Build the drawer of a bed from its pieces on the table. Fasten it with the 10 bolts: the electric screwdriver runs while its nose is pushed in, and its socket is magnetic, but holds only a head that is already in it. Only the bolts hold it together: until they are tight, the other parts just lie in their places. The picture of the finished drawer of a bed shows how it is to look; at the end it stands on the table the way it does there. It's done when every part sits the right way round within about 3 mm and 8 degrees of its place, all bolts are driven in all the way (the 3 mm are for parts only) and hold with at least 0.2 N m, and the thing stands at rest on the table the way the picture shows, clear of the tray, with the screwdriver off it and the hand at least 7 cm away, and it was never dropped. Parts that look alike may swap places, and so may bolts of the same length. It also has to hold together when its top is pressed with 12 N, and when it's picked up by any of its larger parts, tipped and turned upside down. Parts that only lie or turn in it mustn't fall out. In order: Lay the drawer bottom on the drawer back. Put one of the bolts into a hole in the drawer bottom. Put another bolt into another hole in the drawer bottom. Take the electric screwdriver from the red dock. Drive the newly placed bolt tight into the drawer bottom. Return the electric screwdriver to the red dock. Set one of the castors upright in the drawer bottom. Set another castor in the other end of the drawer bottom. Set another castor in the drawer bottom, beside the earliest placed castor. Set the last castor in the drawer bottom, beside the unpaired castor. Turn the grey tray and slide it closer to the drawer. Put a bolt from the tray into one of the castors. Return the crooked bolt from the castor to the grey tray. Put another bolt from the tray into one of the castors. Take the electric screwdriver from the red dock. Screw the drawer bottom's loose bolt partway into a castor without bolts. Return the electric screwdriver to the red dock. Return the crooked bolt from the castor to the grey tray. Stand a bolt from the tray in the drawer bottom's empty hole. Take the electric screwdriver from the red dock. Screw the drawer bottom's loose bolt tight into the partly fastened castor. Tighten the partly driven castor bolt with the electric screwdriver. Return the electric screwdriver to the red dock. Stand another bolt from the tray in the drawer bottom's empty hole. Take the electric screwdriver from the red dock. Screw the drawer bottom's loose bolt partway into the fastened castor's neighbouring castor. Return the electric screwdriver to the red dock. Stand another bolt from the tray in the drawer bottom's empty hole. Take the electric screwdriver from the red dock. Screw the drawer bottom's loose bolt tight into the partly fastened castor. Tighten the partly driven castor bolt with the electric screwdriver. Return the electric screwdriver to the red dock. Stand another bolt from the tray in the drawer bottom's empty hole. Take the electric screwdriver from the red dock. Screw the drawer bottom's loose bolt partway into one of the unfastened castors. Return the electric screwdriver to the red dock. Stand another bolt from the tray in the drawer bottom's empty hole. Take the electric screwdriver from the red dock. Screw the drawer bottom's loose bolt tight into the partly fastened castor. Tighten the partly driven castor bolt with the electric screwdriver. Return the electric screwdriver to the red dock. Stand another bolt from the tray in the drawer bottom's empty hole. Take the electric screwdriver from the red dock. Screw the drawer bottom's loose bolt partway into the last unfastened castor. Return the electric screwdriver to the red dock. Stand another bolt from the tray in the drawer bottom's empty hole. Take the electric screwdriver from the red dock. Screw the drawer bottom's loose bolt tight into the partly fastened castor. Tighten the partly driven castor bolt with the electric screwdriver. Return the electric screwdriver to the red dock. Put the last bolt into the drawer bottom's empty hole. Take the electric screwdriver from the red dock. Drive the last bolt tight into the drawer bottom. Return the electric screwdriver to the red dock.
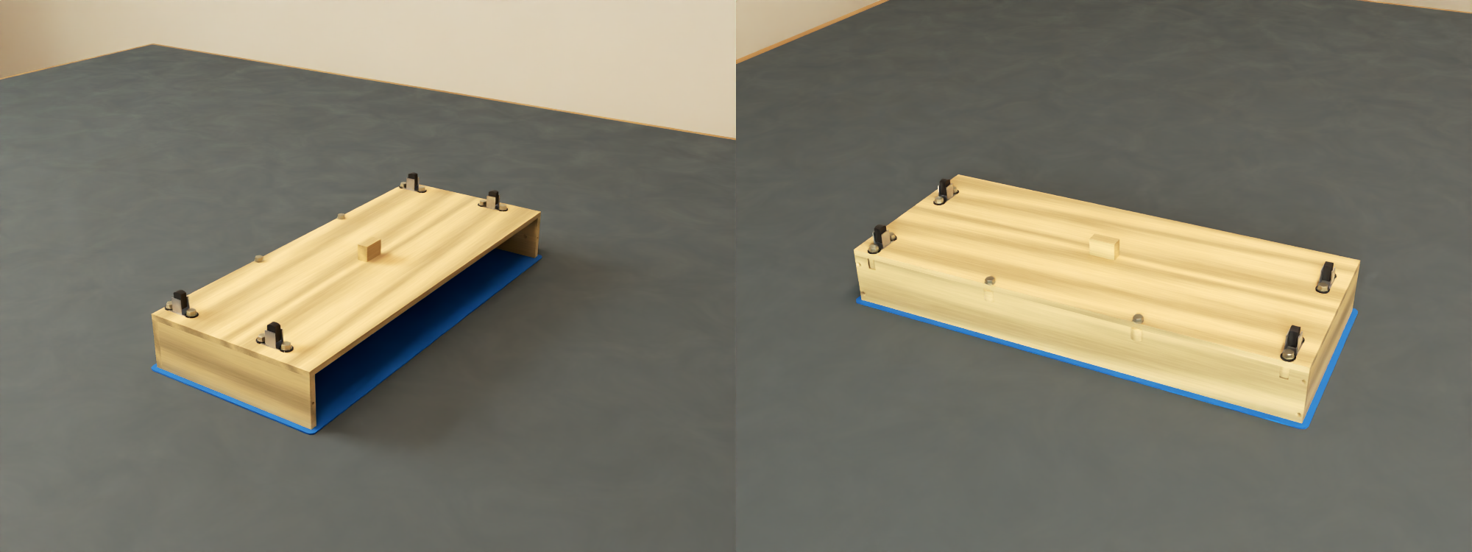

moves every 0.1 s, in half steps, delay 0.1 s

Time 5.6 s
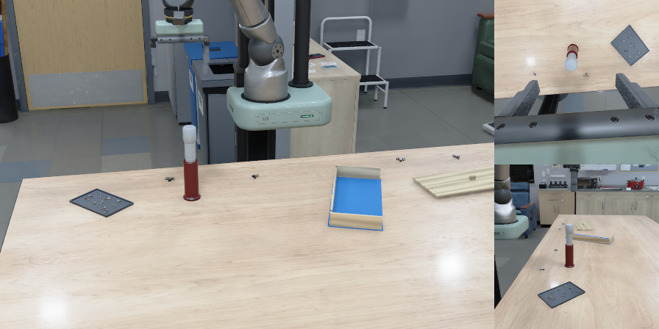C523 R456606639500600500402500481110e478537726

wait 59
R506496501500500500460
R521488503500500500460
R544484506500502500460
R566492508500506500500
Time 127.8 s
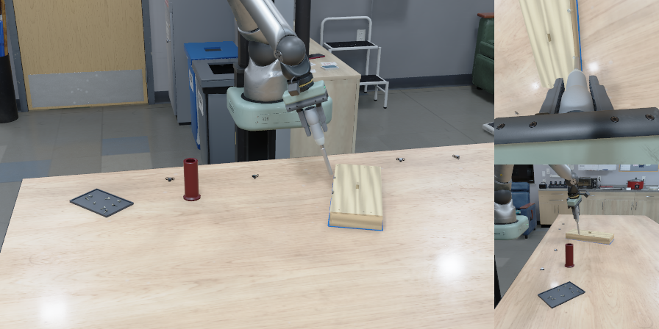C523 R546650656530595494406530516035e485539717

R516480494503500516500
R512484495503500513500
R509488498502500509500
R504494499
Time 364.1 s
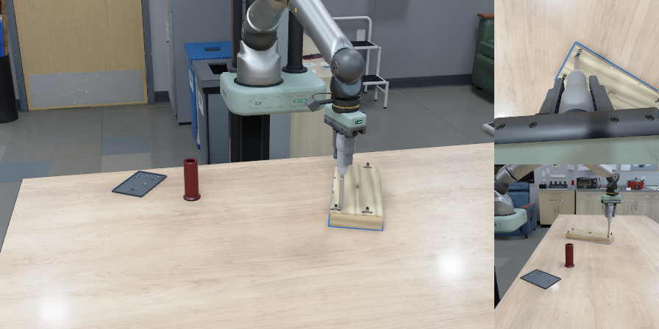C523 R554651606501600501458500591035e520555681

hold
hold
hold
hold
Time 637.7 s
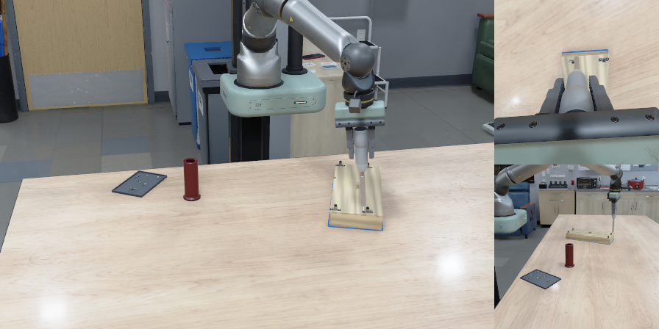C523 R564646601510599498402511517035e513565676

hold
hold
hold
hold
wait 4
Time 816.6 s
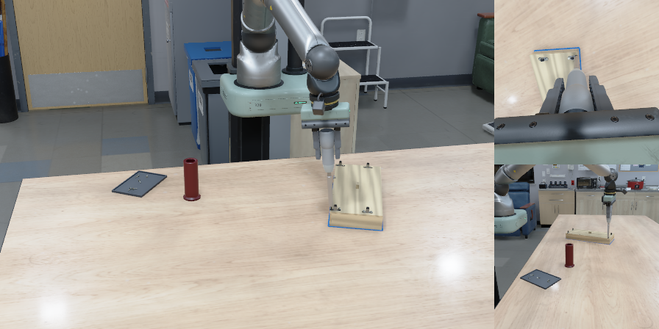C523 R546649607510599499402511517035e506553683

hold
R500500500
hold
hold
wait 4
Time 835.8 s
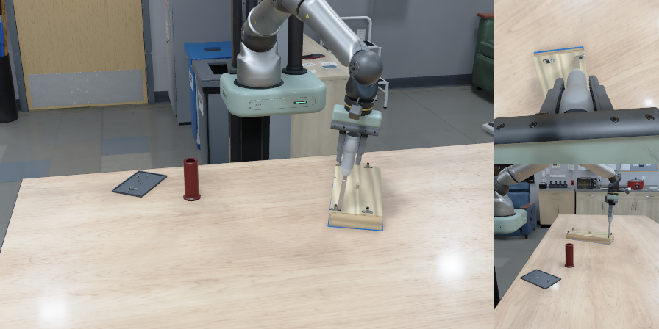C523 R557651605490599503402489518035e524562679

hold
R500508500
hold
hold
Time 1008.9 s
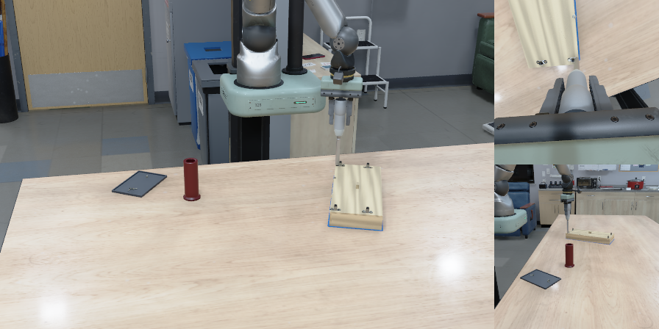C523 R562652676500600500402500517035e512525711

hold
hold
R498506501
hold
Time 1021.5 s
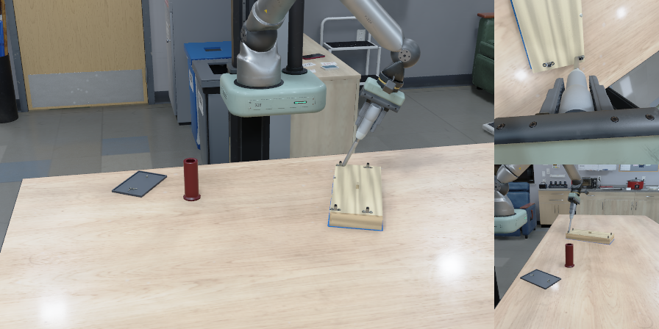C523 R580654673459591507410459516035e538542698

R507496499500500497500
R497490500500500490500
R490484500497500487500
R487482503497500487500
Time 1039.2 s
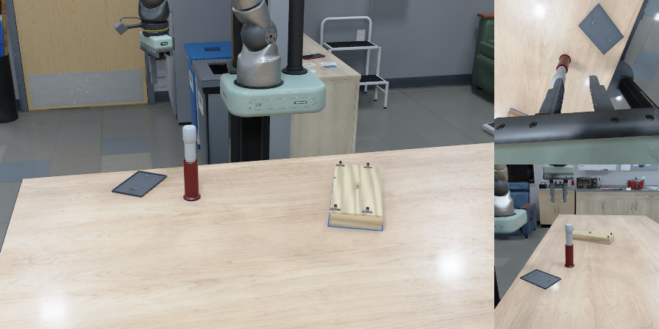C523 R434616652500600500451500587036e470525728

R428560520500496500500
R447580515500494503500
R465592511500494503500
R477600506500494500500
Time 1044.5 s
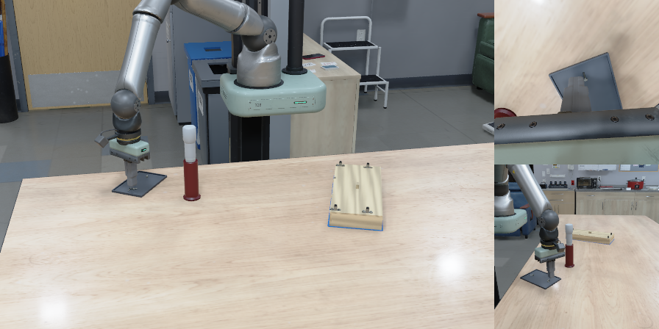C523 R417689654500600500420500559000e442562708

R501504494500480500500
R500504497500482500500
R500504497500486500500
R500506497500488500500
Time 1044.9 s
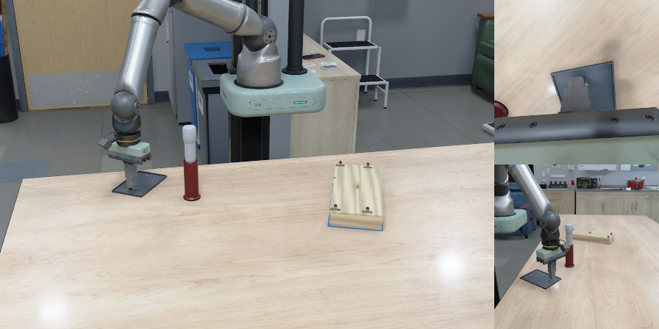C523 R417690652500600500411500545000e440563708

R499512498500492500500
R500516500
R500514500
R500508500
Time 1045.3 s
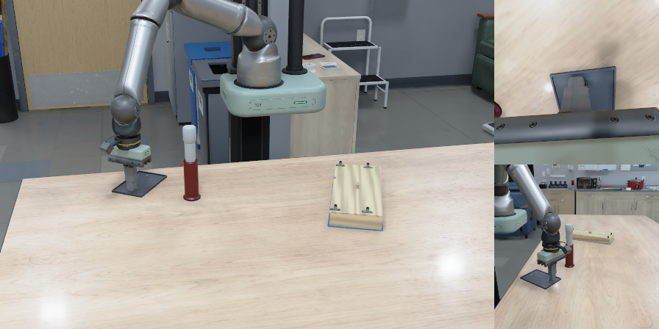C523 R417692652500600500409500541000e440566708

R501504504
R502500506
R502498506
R504500507
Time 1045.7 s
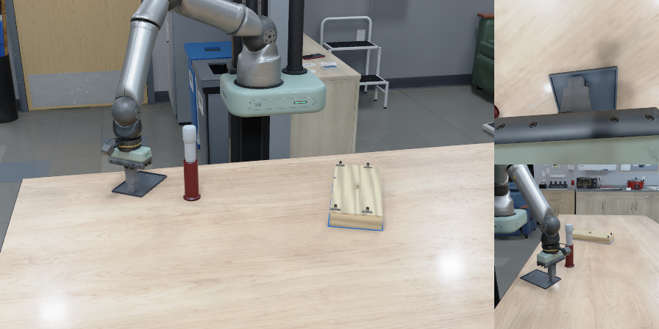C523 R418693653500600500409500541000e440565708

R504500507
R504500507
R502500506
R502500506
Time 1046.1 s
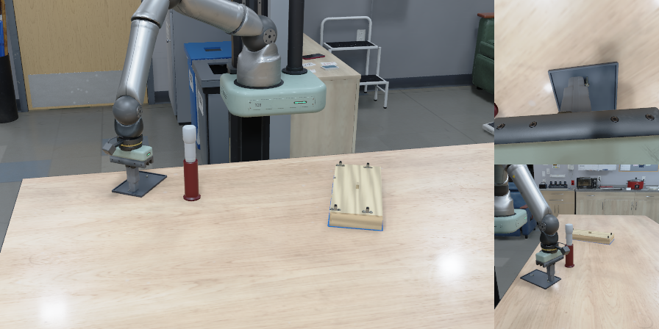C523 R418693655500600500409500541000e440564708

R504500507
R504500507
R504500507
R504500507
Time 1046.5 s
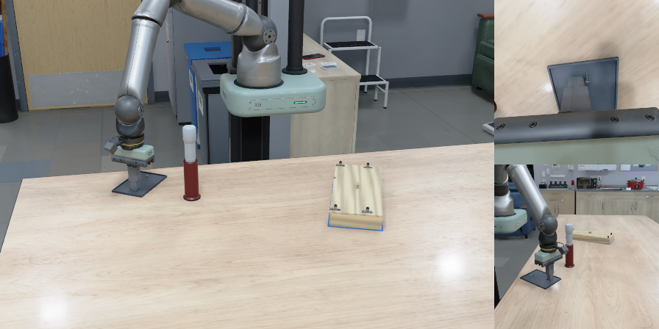C523 R419693656500600500409500541000e440563709

R504500507
R504500507
R502500509e496498508
R501500507
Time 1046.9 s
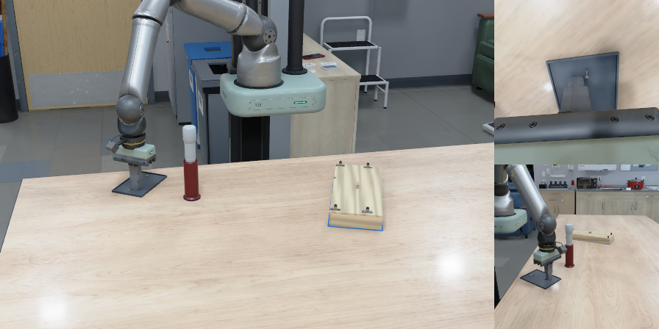C523 R420693658500600500409500541000e440563710

hold
R502498499
R502494499
R500488497
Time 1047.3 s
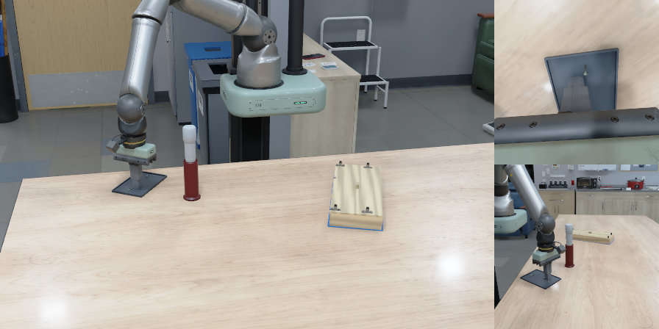C523 R420693658500600500409500541000e440562710

R500484500
R502480506500498500536
R506480511
R507482512500500500500
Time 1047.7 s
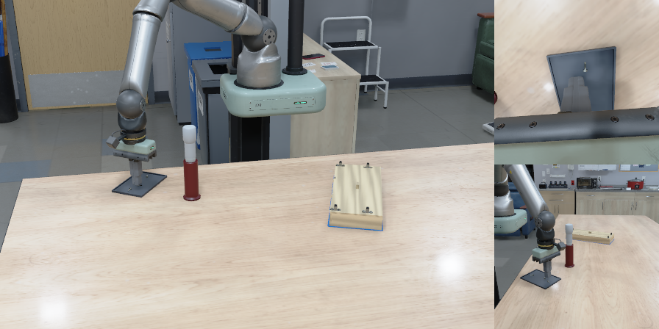C523 R420689659500600500408500540019e441559712

R505490509
R504496507
hold
hold
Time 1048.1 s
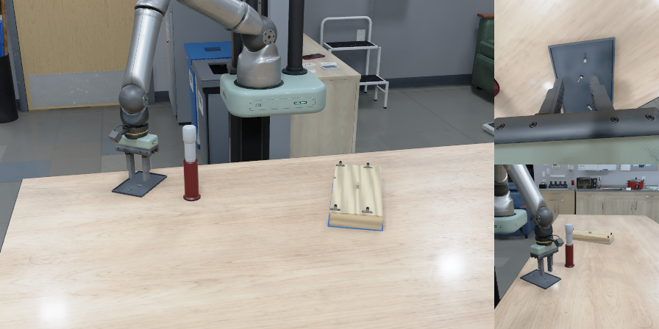C523 R421687661500600500408500540036e442557713

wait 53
R500500500500502500500
R499496498500506500500
R499492498500514500500
R499494498500524500500
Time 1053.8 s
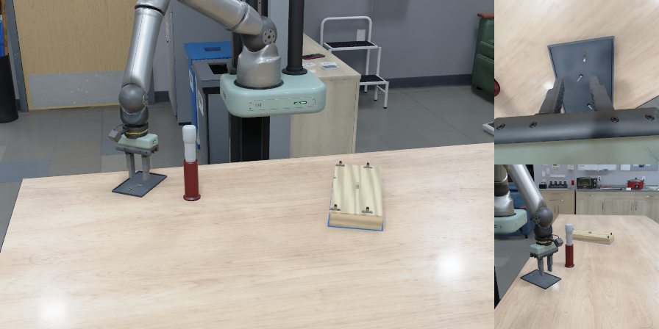C523 R421686661500600500410500543036e442556713

R500498500500530500500
R500500500500532500500
R502500499500534500500
R500500497500536500500
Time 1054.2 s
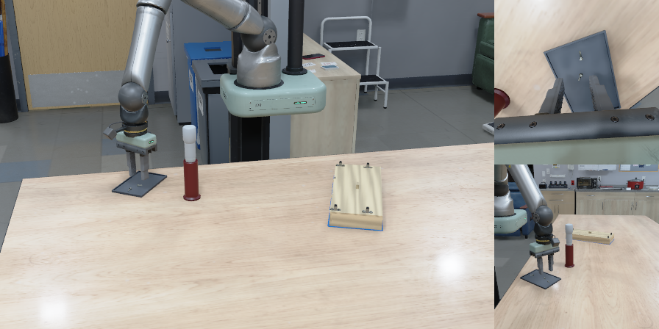C523 R421686661500600499420500560036e444555712

R500500497500536500500
R499500498500536500500e506498492
R500500497500536500500
R500500497500536500500
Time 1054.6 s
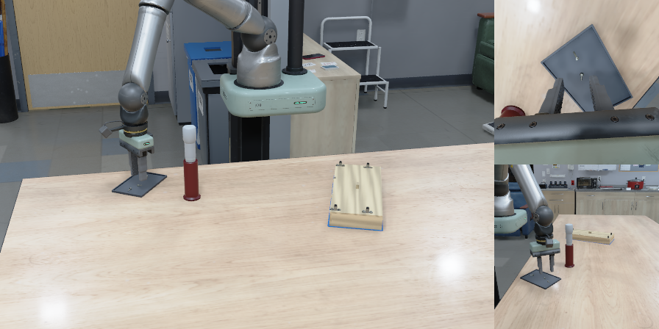C523 R421686660500600499443501582036e446555709

R500500497500536500500
R499498498500536500500
R499500498500536500500
R499500498500536500500
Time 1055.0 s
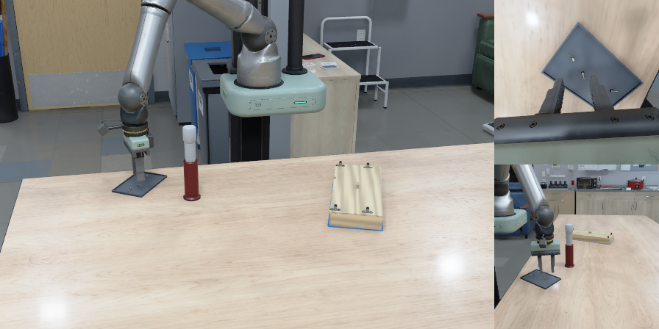C523 R421686659500600499468501595036e449554706

R500502497500536500500
R497500497501536502500
R497500497500536500500
R499500498500536500500e503502495
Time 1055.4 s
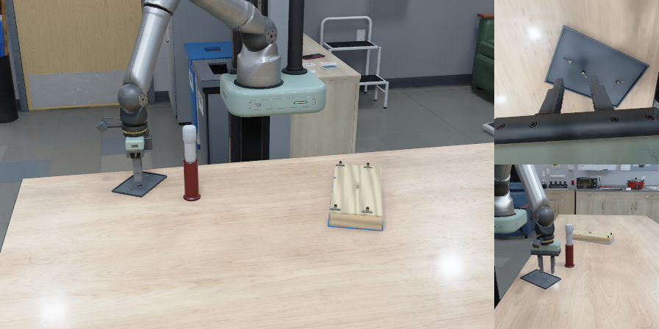C523 R421686659499600500495500600036e452554704

R499500498500536500500
R499500496500536500500
R499500496500536500500
R497500497500536500500
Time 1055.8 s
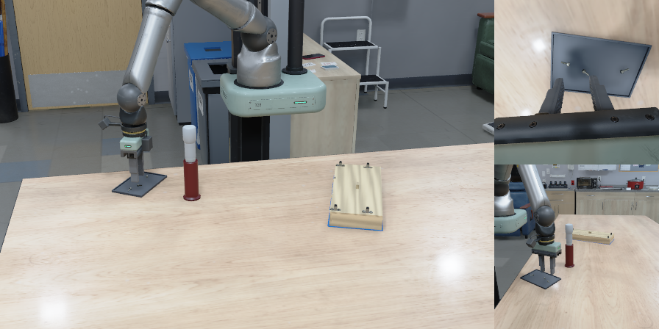C523 R421686658500600500520500598036e453554703

R497500497500536500500
R497500497500536500500
R496500498500536500500
R497500497500536500500
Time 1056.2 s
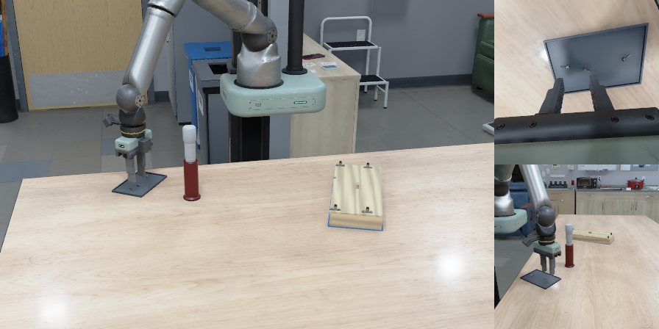C523 R420686658500600500546500589036e455555700

R497502500500536500500
R497502500500534500500
R497500500500536500500
R499500498499536498500
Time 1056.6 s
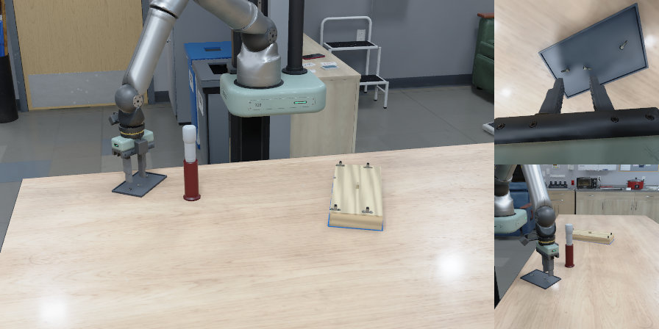C523 R419686657500600500571500570036e458555698

R499500498496532495500
R497500500497518497500
hold
hold
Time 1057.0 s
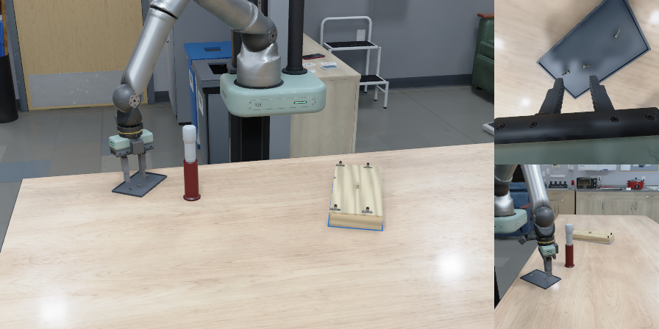C523 R419686657502600498583500556036e458556698

hold
hold
R500500500496506498500
R499500498488518495500
R497498500484526493500
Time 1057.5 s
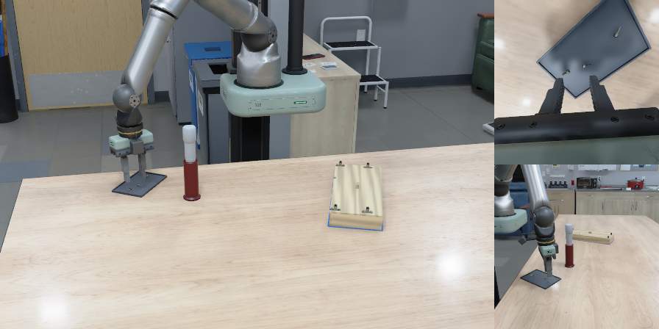C523 R419686657503600496585500553036e456555700

R497498500482530491500
R497498497482530491500
R496500498481530492500e462494545
R497500497479530494500
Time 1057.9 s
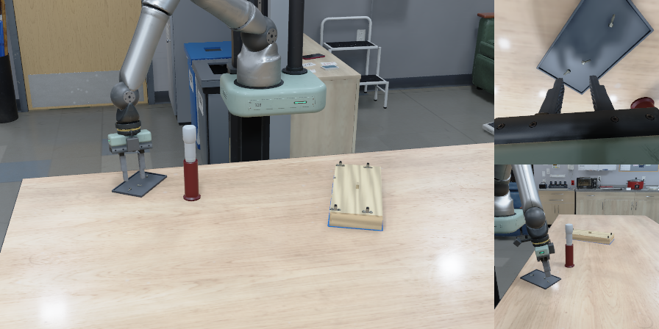C523 R418686656506598482595500532036e449554707

R497500500479530497500
R497498500479530497500
R497498500479530497500
R497500500479530499500
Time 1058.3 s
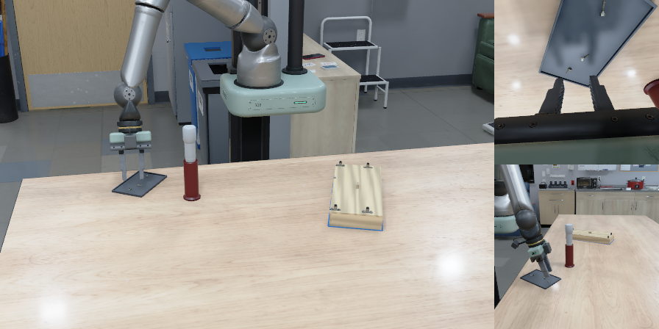C523 R417685656503594465600500509036e440553719

R497500500480530501500
R497500503480530501500
R498500501478530502500
R497500500480528504500
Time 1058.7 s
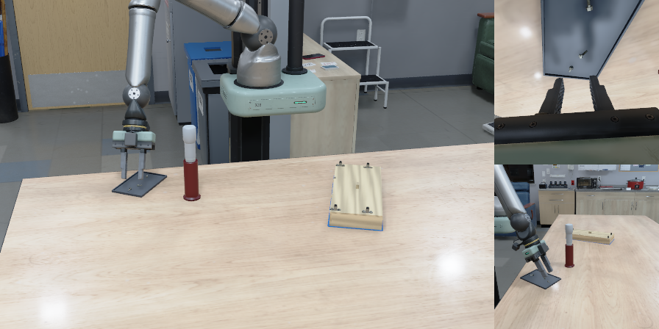C523 R417685656493587452599500486036e427559736

R497498500481528505500
R499498498479530507500
R497498500479530507500
R497500500479526509500e470574551
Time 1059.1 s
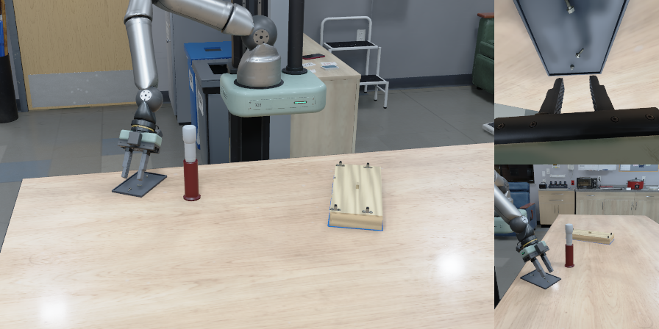C523 R416685656477579443593500464036e418574752

R497500500475516513500
R498500501470508514500
R498498501469504515500
R499500498470500517500
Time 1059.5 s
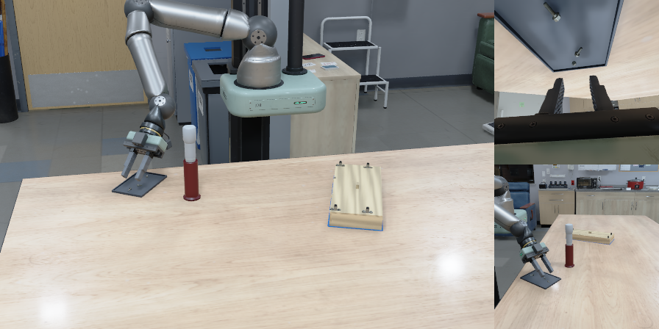C523 R415684656464564432588500453036e412594765

R499500498473500514500
R500504500478500511500
R501508502485498507500
R498510501491500505500
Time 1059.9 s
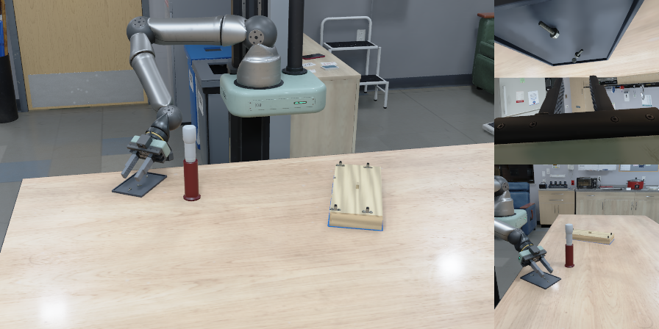C523 R415684656458546422588500453036e412610775

R500506500497500503500
hold
hold
hold
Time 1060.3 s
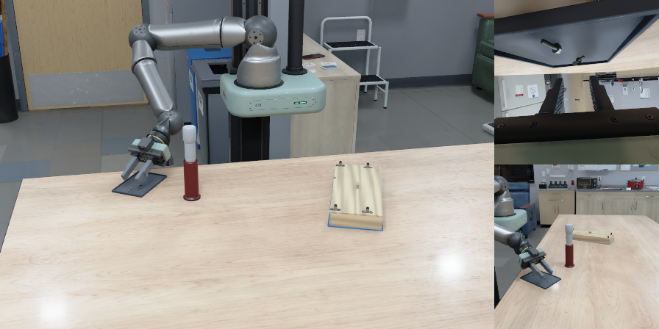C523 R415685656458544421588500453036e413612775

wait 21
R500500500500500500476
R497510497
R495522494
R496524495
